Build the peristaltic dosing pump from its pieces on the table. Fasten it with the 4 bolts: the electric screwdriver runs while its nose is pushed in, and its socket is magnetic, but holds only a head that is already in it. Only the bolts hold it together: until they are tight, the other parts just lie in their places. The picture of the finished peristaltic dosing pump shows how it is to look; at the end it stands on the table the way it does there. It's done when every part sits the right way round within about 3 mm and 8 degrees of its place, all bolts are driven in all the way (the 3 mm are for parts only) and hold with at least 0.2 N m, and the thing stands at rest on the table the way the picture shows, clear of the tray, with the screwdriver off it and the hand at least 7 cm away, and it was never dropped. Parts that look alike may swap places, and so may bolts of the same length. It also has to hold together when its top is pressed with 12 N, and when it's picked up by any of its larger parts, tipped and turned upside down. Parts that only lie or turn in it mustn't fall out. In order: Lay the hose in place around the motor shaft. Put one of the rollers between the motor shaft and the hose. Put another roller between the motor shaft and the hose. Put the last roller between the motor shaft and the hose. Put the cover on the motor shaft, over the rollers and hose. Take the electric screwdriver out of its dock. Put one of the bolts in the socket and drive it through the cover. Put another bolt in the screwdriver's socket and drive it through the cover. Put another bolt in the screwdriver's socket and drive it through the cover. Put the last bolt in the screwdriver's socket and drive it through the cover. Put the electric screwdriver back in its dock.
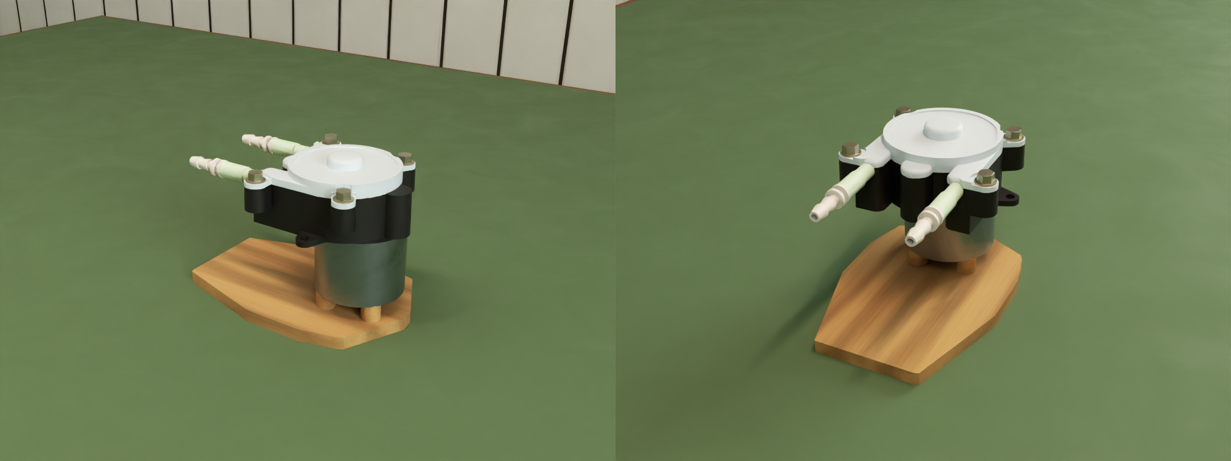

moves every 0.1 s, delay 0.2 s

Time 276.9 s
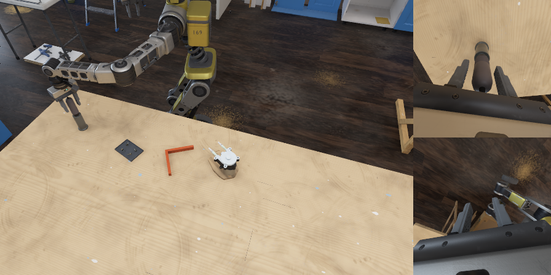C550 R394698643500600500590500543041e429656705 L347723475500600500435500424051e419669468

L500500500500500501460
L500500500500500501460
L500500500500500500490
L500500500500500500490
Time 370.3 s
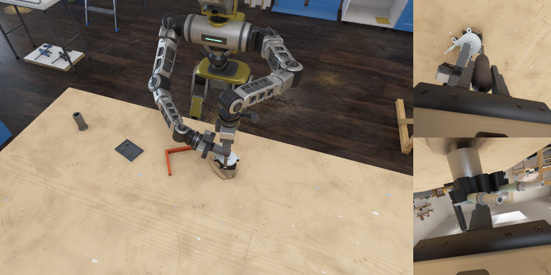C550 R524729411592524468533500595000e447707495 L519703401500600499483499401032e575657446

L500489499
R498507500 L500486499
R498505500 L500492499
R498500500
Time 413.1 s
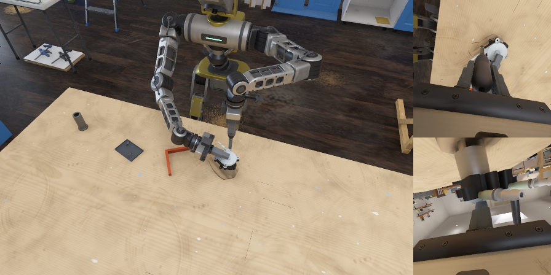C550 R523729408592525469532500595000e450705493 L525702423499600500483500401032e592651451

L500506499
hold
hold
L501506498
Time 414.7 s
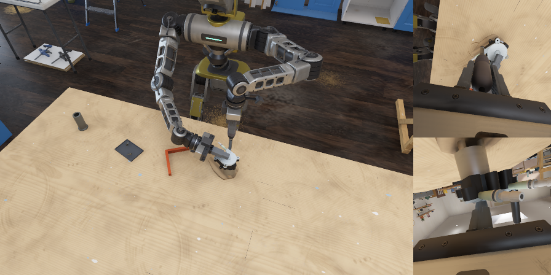C550 R523729408592525469532500595000e450705493 L526703423499600500483500401032e592652451

hold
hold
hold
hold
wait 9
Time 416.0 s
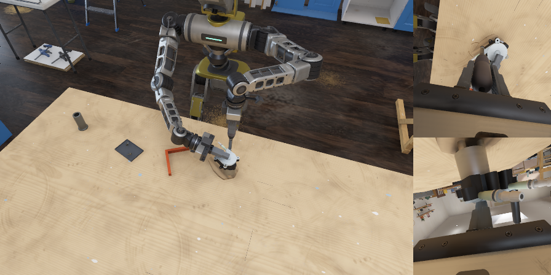C550 R523729408592525469532500595000e450705493 L526703423499600500483500401032e592652451

hold
hold
hold
hold
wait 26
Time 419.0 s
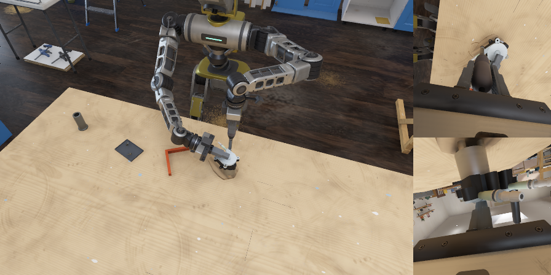C550 R523729408592525469532500595000e450705493 L526703423499600500483500401032e592652451

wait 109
L500504498
L500502498
L500496499
L500490499
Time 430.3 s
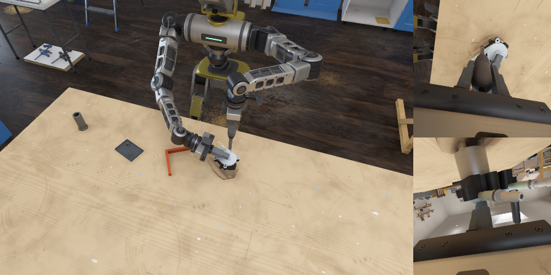C550 R523729408592525469532500595000e450705493 L526702423499600501483500401032e592651451

L500488499
L500487499
R498502501 L499493500
R498497501
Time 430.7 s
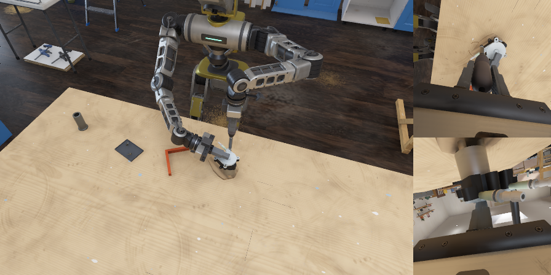C550 R523729408592525469532500595000e450705493 L526699422499600500483500401032e592650451

R493490502
R486483504
R474485507500500503500 L500494500
R464491510500499507514 L500486500
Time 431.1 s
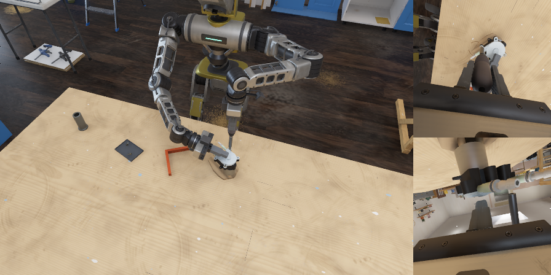C550 R520725409591526469533500595000e445704494 L525698422499600500483500401032e592650451

R455497510500498513507 L491480499
R449502509500498518494 L476479497e476486496
R446504509500497520500 L462480494
R446505510500496521503 L455482494499500500500
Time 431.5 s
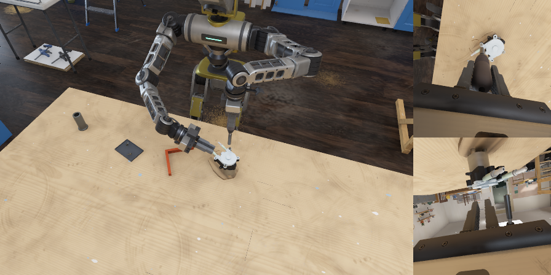C550 R502724413586542470531505595007e429698497 L521691422499600500483500401032e587646451

R447504510501495521500 L456484494499500501500
R447504510501495521503 L461486494
R446506510501495520500 L472491495
R446508511502494520504 L485495497
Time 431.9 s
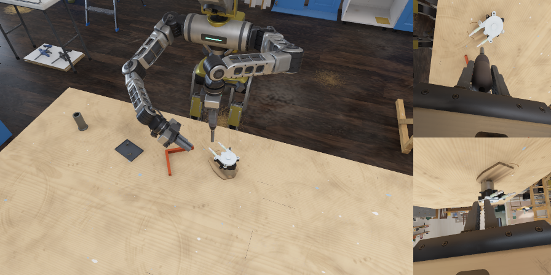C550 R481725417573563475523512597013e420691499 L505685419499600500483499401032e572643449

R446510511502494520500 L495497498
R448511512502494520500
R447514512503494520500
R446515511504494519506
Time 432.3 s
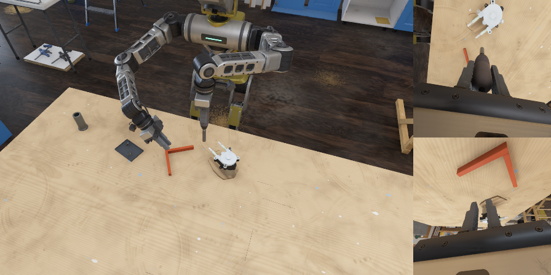C550 R456730422550585482509515598017e412682503 L499683418498600499483499401032e564641449

R446516510504494519500
R447517510504493519500
R447517510504493519500
R447517510505493518506
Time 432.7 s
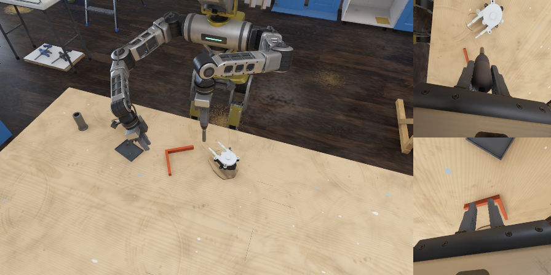C550 R435735426529595490498511599023e410678503 L499683418498600499483499401032e564641449

R452519509505494516500
R462522506504495514500
R476522504503496509500
R490518502501498504500
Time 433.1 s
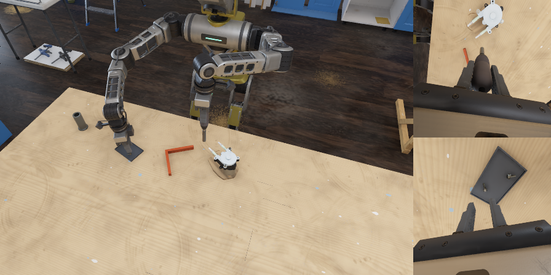C550 R414743430505600498487503599029e410677503 L499683418498600499483499401032e564641449

R498512501
R501505500500500500504
hold
R501500500500500500497
